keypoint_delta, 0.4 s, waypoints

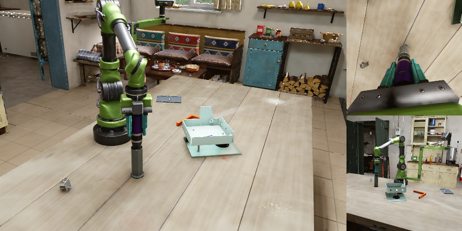R -104 427 817, -1 100 -1, 98 1 21, 37. Camera 1361, 2 41 91, 100 -4 0

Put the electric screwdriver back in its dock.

R500501500488500499513500505
